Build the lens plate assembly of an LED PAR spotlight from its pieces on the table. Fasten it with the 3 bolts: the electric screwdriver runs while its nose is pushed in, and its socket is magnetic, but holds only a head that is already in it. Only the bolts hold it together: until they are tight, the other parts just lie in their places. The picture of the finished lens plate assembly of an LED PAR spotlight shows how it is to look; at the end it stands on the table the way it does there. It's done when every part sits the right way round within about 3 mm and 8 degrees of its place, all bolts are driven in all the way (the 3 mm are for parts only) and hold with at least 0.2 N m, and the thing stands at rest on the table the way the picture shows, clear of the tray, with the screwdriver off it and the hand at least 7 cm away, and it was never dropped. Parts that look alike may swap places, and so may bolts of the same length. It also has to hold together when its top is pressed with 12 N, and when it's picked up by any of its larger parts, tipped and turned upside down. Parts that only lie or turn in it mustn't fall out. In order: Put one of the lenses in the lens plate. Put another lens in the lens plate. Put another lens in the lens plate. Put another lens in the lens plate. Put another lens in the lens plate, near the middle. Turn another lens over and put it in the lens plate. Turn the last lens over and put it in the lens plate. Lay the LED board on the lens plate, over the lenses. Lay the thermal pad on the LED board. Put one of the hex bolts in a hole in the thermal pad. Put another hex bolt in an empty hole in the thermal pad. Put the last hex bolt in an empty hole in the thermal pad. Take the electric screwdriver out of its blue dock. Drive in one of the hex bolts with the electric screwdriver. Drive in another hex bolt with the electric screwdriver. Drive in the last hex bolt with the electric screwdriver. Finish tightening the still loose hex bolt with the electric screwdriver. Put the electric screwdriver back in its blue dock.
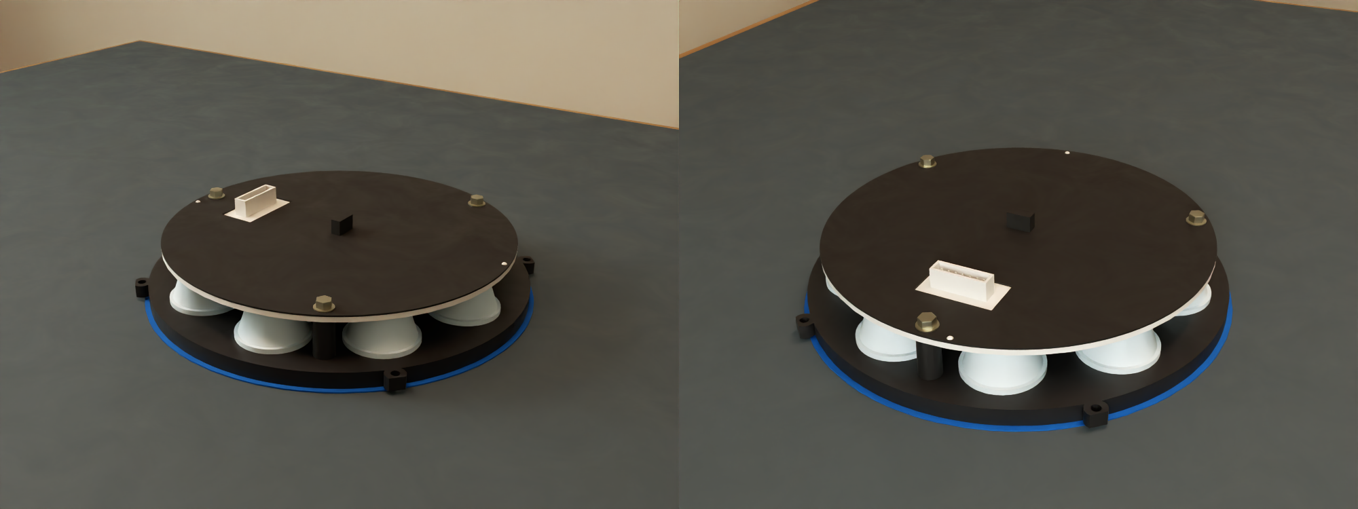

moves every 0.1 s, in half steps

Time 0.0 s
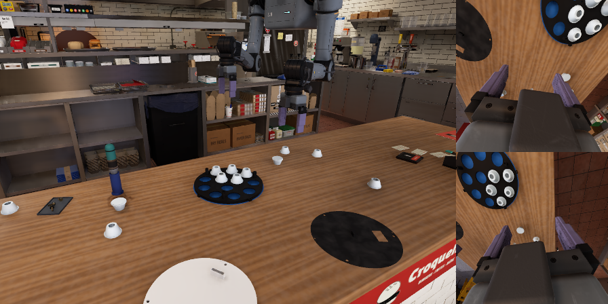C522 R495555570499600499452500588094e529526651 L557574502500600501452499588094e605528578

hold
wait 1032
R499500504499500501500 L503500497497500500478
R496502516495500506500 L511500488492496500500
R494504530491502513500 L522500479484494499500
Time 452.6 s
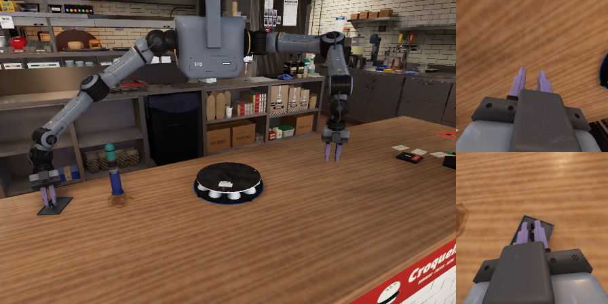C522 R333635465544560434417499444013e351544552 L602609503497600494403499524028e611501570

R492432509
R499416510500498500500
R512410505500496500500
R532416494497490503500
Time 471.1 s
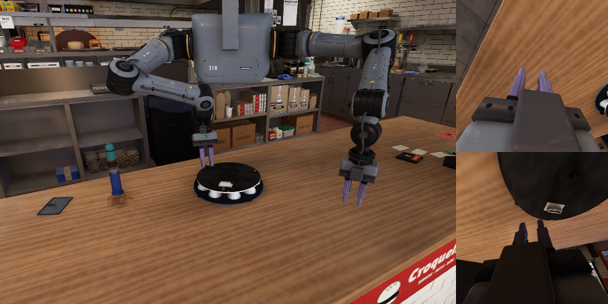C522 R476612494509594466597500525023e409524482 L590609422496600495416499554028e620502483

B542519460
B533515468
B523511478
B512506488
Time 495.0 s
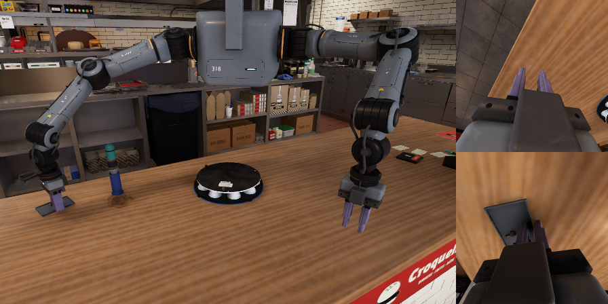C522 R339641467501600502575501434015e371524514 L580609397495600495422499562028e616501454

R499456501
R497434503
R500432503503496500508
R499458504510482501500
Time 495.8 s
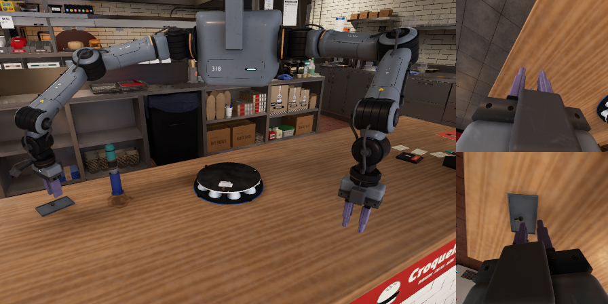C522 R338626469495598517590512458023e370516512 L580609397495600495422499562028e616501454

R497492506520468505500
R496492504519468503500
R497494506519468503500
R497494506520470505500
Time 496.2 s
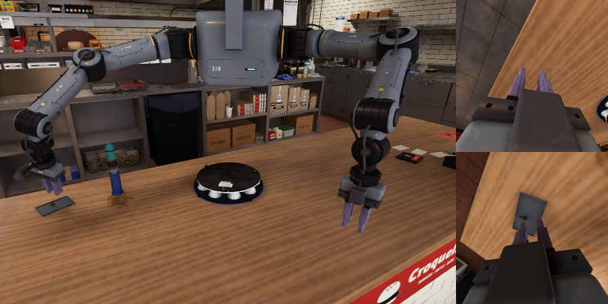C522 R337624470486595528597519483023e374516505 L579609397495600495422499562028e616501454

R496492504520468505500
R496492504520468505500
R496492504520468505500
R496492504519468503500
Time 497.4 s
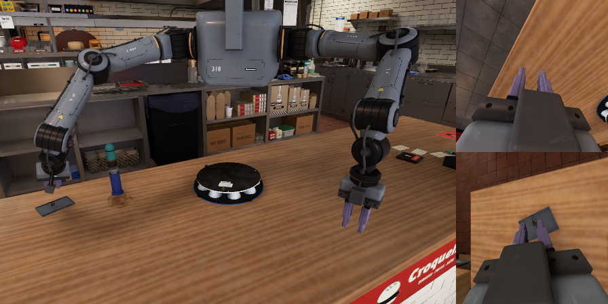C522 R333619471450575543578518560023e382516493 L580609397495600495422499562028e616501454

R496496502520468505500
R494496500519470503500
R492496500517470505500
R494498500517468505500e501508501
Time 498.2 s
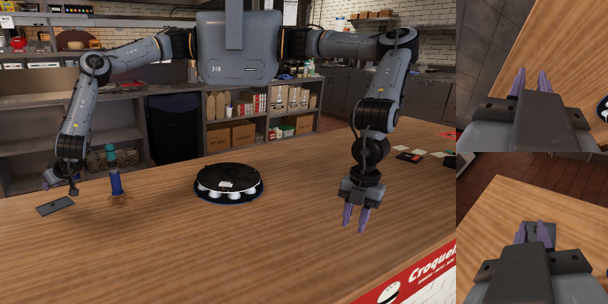C522 R331620471428561533542500591023e383518492 L579609397495600495422499562028e616501454

R483542506506492503500
R488542508e510542507
R493530505
R494516503
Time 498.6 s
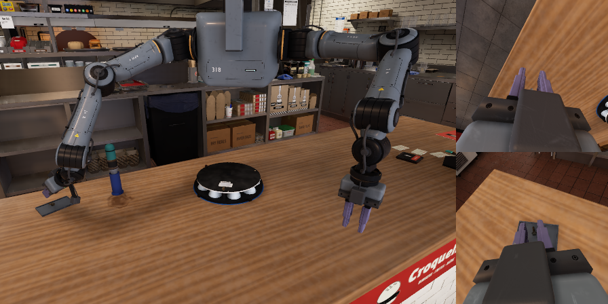C522 R328628472427560533540499592023e385527493 L580609397495600495422499562028e616501454

hold
hold
hold
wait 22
R499504501
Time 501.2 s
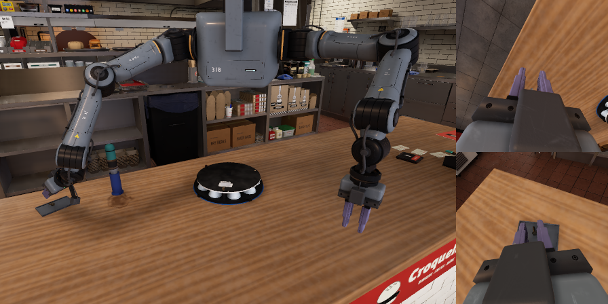C522 R328628472427560532540499592023e386527493 L580609397495600495422499562028e616502454

R496518502
R492530503
R493532502e512534508
R496528502
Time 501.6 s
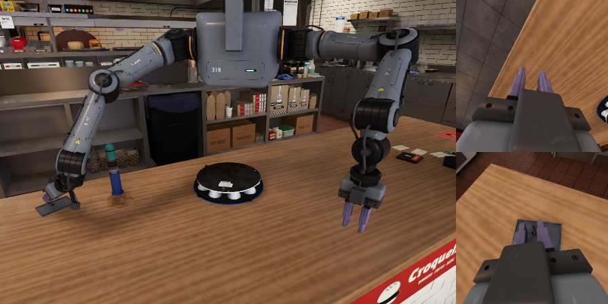C522 R327634473427560533540499591023e388533494 L580609397495600495422499562028e616502454

R494522503
R499516501
R500510500
R500506500
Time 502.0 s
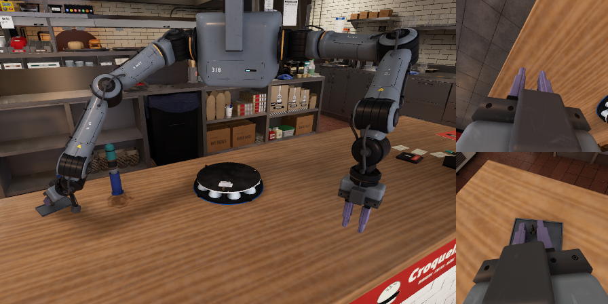C522 R326637473427560533540499592023e390537494 L580609397495600495422499562028e617502454

R500504500
R500504500
R500506500
hold
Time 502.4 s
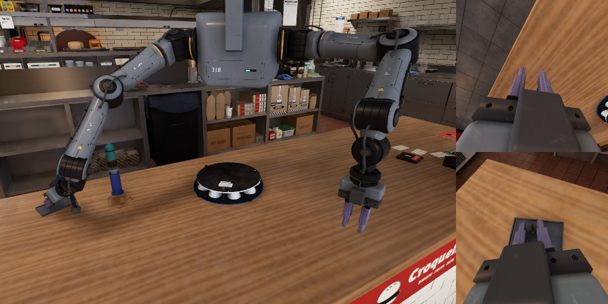C522 R326638473427560533540499592023e391538494 L580609397495600495422499562028e616502454

R501504499
R501504499500500500477
hold
hold
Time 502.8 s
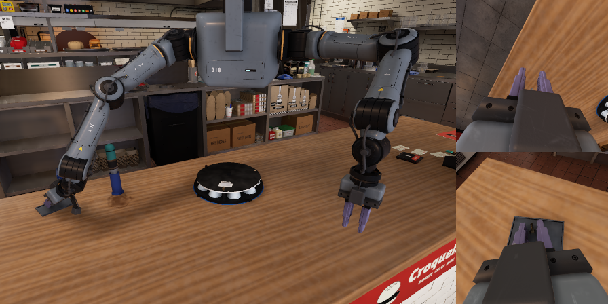C522 R326639473427560533540499592023e392539493 L580609397495600495422499562028e616502454

hold
hold
hold
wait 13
R500494500
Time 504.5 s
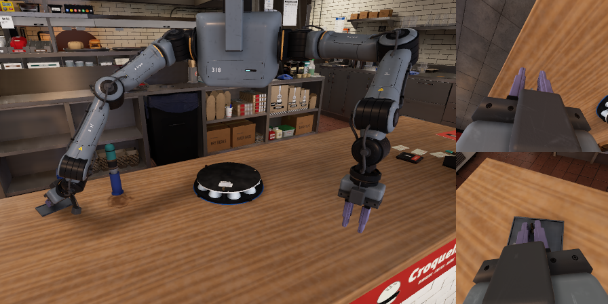C522 R326639473427560533540499592013e392539493 L580609397495600495422499562028e616502454

R501482499
R501464496
R506444497
R515428492
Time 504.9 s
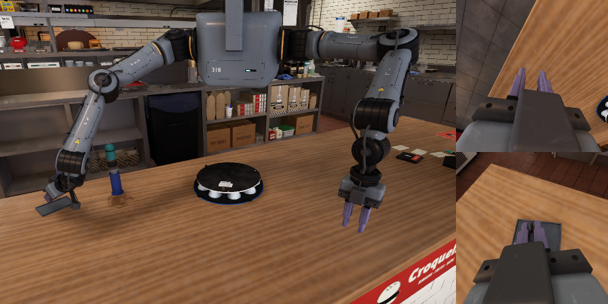C522 R327631472427560532540499592013e386531494 L580609397495600495422499562028e617502454

R528420487
R544430472500496500500
R562452456500486500500
R575472444501478501500
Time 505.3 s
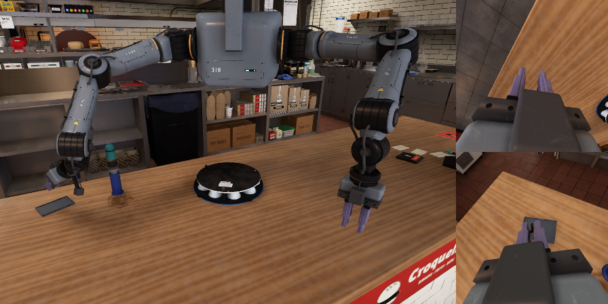C522 R336616466425561528535500594013e382520495 L579609397495600495422499562028e616502454

R582488440501476501500
R582498437500478500500e540494456
R582500440500478500500e549490450
R582500440500478500500
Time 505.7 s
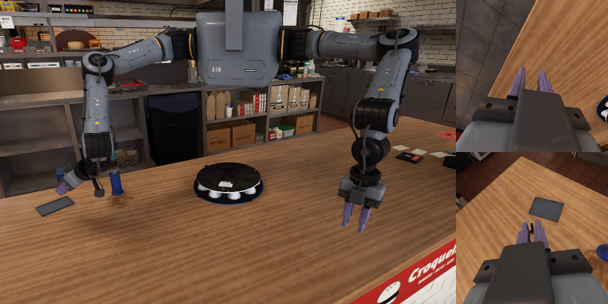C522 R355615453421560514518500598013e390518486 L579609397495600495422499562028e616501454

R581500441500478500500e552496455
R575502444500480500500
R570500447500482500500
R558498458500484500500e541496473
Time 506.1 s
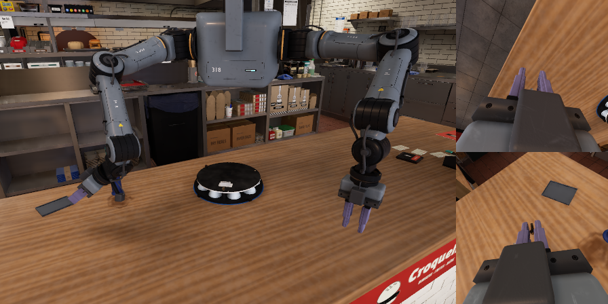C522 R372615440420560502503500600013e400518477 L580609397495600495422499562028e616502454

R541498470500488500500
R525498482
R508500494500498500500
hold
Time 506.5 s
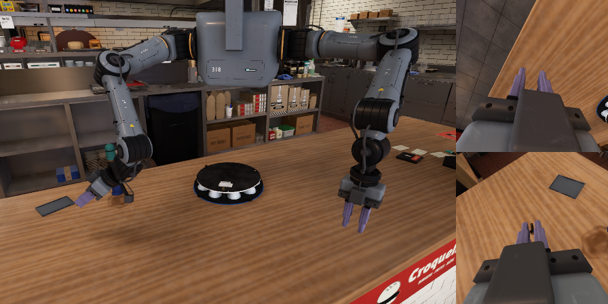C522 R378615436420560498497500600013e405517474 L580609397495600495422499562028e616501454

hold
hold
hold
R500496500 L500496500
R500488500 L500486500
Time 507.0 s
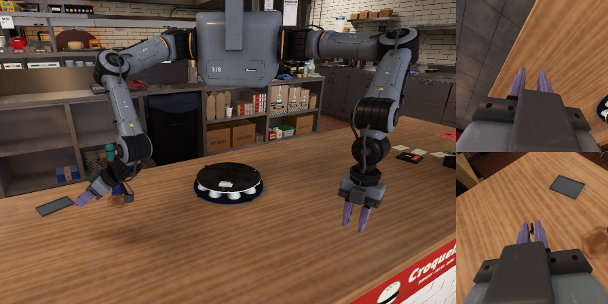C522 R378614436420560498497500600013e405517474 L580608397495600495422499562028e616501454

R500474500e500472500 L500474500e500474500
R500462500e503458500 L500462500e497456497
R500450497e503448500 L500450497e497448497
R500444500e501444501 L500444500e499444499
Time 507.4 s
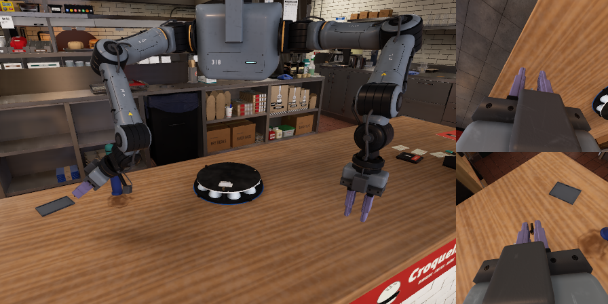C522 R378604436420560497497500600013e404509474 L580599397495600495422499562028e617493454

R501438501e501436501 L500438500e500438500
R500436500e503434503 L500434500e499434499
R501432499e504432504 L500432500e499432499
R500434500e503434506 L500434500e499434499
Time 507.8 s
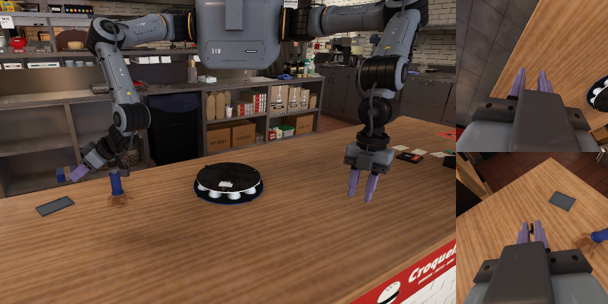C522 R378590436420560497497500600013e404494474 L580584397495600495422499562028e617479454

R499440501e505438507 L500440500e499440499
R499446501e506446508 L500448500e499446499
R500456500e506456508 L500456500e500456497
R501468499e506468508 L500468500e500468497
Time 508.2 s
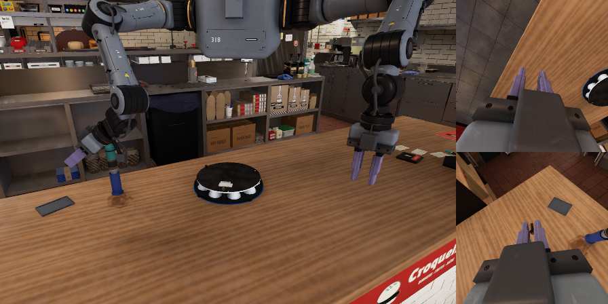C522 R378579436420560498497500600013e404482473 L579573397495600495422499562028e616467454

R500480500e506480508 L501480501
hold
hold
hold
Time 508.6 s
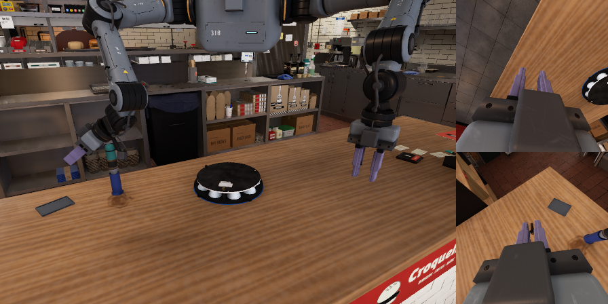C522 R378578436420560498497500600013e404480474 L580572397495600495422499562028e616463454

hold
hold
hold
Re504492496 B497500501
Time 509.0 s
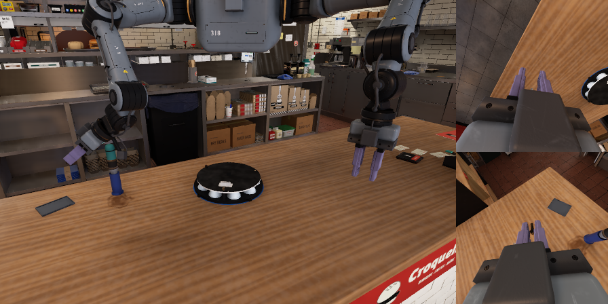C522 R378577436420560498497500600013e404480474 L580572397495600495422499562028e616463454

B489500504
L500500503 B477499509
B464498514
B453498519
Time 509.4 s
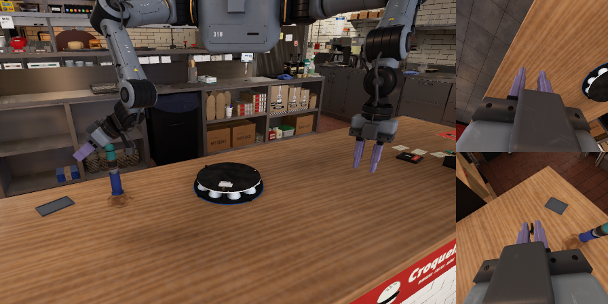C522 R383577443420560495494500600013e408479480 L586571411495600495420499560028e620464466

B445498522
B440498524
B438497524
B438497524
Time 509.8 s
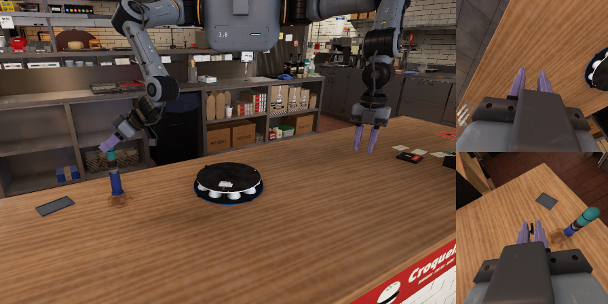C522 R395577461421560489486500599013e417479498 L599572444496600495416499554028e629464500

B442497523
B448498521
B457499517
B467499513
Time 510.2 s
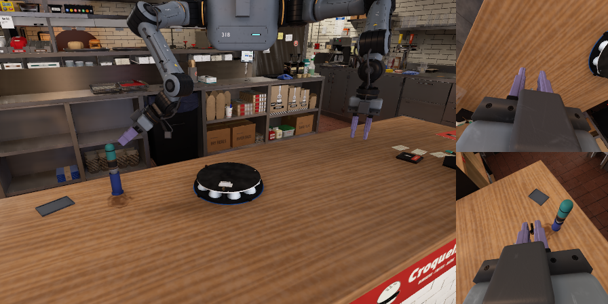C522 R403577476422560485480500598013e423479515 L608572471496600495413499549028e635464531

B479499509
hold
hold
hold
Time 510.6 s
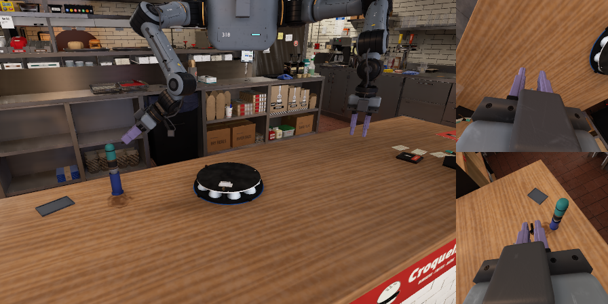C522 R404577478422560483479500598013e424479519 L610571475496600494412499548028e636464538

hold
hold
hold
hold
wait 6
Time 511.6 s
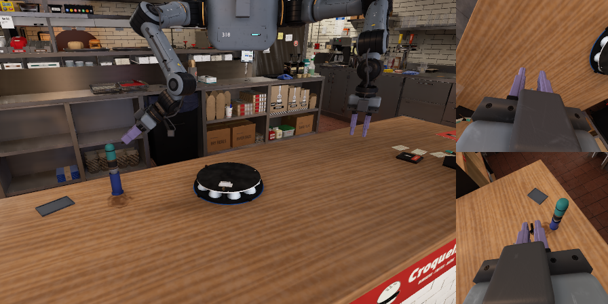C522 R404577478422560484479500598013e424479519 L610572475496600494412499548028e636464538

R504502501
R522506509500504494500
R542512519497508489500e511496497
R565520530495514482500
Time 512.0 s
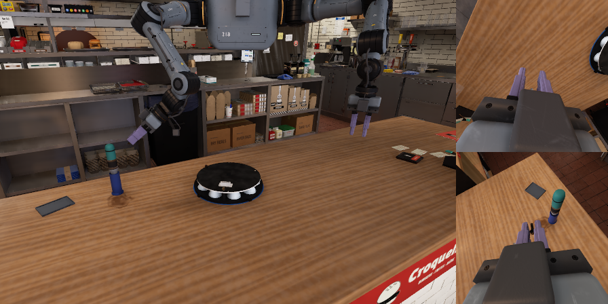C522 R410579481425564486484503599013e426479519 L610571475496600495412499548028e636463538

R587528536495518476500e524498492
R595530541495518476500e532492489
R595530541495518476500
R595530541495518473500e517504496
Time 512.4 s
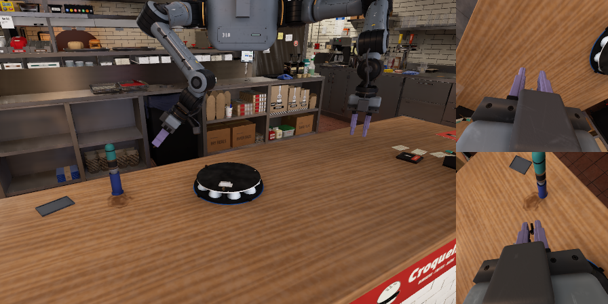C522 R431586490436577492499509600013e431479517 L610571475496600494412499548028e636464538

R595530541495518473500e524496495
R597530539495518473500
R597530537495520473500
R598532538493520475500
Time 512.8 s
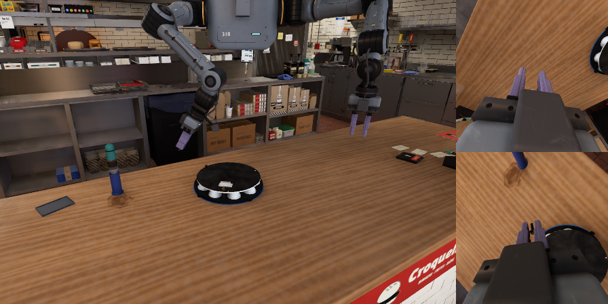C522 R452592499452588496515512598013e435480517 L610572475496600495412499548028e636463537

R598532538493518475500
R599532536493518475500
R601530535493518475500
R598528538495518473500e517526502
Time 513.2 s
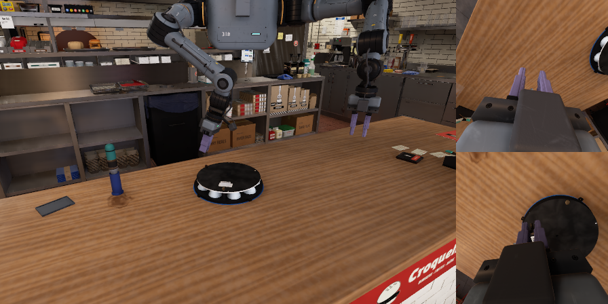C522 R474599507469595497531513594013e439487517 L610572475496600495412499548028e636463537

R597528539495518473500
R594528540493518475500e506542511
R595526538493518475500
R595526538493518475500
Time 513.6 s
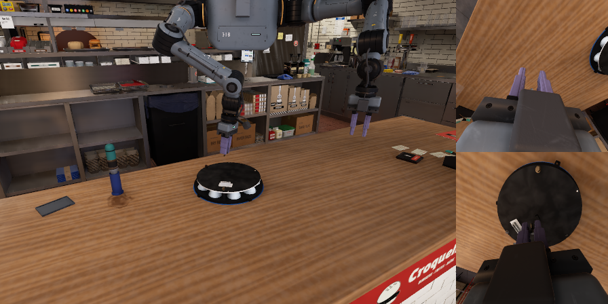C522 R495606516487599496546510588013e442495519 L610572475496600495412499548028e636463538

R598524538495518473500
R597526539495518473500
R592530538493518475500
R579534532493518475500
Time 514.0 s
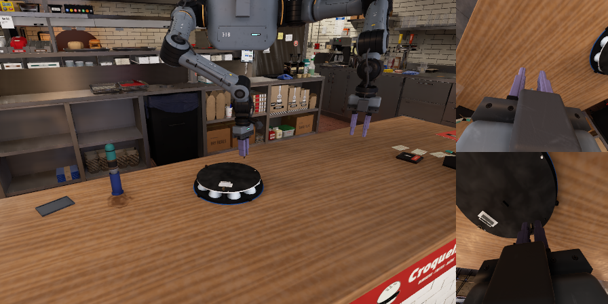C522 R516612524505600492559503581013e447504523 L610572475496600495412499548028e636463538

R562538524495514479500
R538544515497508489500
R522546506
R510540501
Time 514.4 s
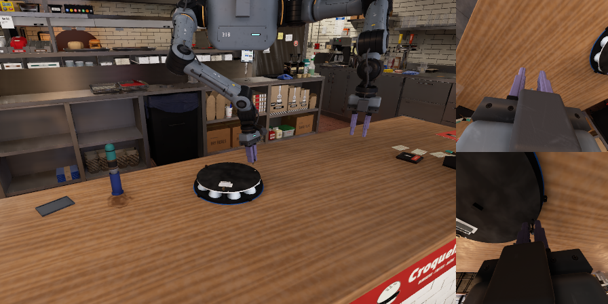C522 R524622527512599490564501577013e451512527 L610572475496600495412499548028e636463538

R501532501
R499516501
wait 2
R499500499
hold
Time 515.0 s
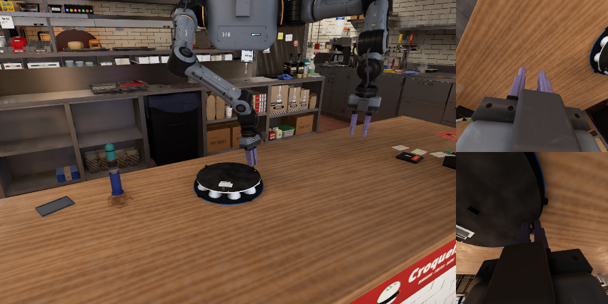C522 R523625527512599490563501577013e452514528 L610572475496600494412499548028e636463538

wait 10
R501502499
R504504496500500497500
R508506494
R508506491500500497500
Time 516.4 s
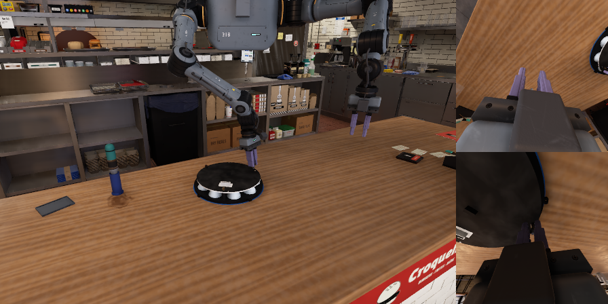C522 R524625526513599490563500577013e452515528 L610572475496600494412499548028e636463538

R508506494500500497500
R504504496500500497500
R501504499
hold
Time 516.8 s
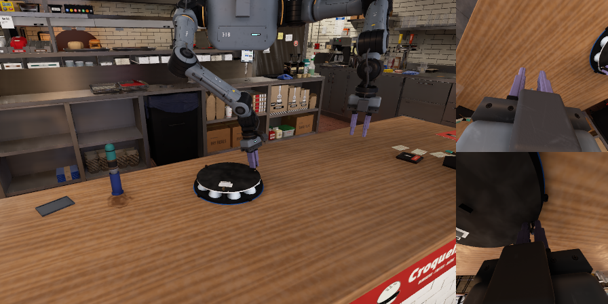C522 R525627525515598490563499577013e453515529 L610572475496600494412499548028e636463538

R501502501
R500502500
R500504500
hold
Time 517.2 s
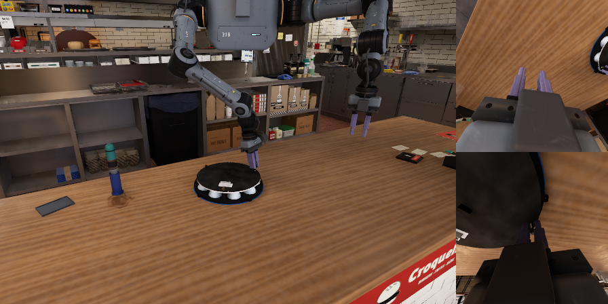C522 R525627525515598490563499577013e453516529 L610572475496600494412499548028e636463538

R500502500
R501502499
hold
R503502500
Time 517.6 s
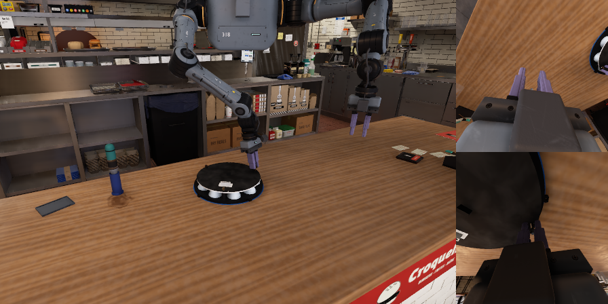C522 R525627525515598490563499577013e453516529 L610572475496600494412499548028e636463538

R501504499497500497500
R501504499494500492500
R500504500492500490500
R500504500492500490500
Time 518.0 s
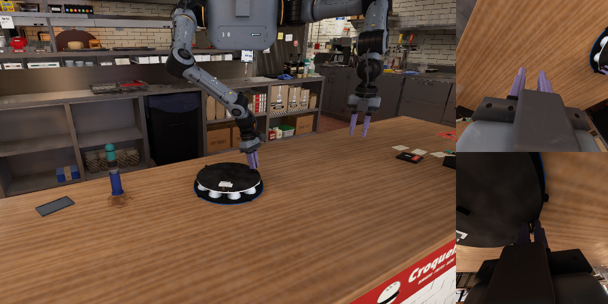C522 R525628526520597485563499578013e450516529 L610572475496600495412499548028e636463538

R499506499492500490500
R499506499494500492500
R499506499494502495500
R499506499494500495500
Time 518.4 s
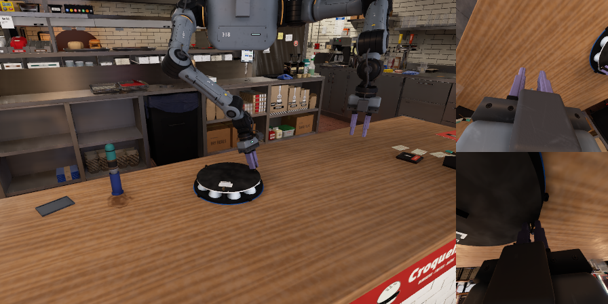C522 R525628526526595480563499578013e446516530 L610572475496600495412499548028e636463538

R499508499494500495500
R499508499496500496500
R497508497497500497500
hold
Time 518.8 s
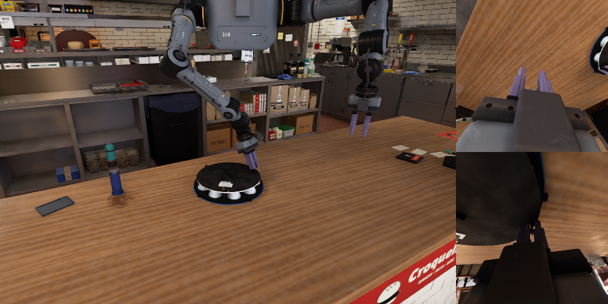C522 R526628526530593478563498578013e444517530 L610572475496600495412499548028e636463538

R497506494
hold
hold
hold
hold
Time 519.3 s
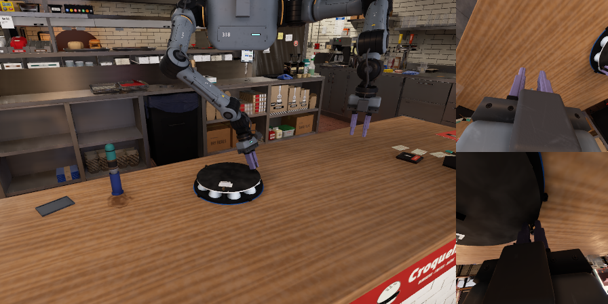C522 R526628526529593478563498578013e444517530 L610572475496600495412499548028e636463538

hold
hold
hold
hold
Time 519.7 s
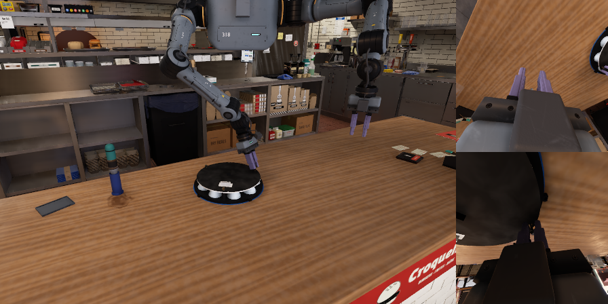C522 R526628526529593478563498578013e444517530 L610572475496600495412499548028e636463538

hold
R496502496
R496500496
R496498496
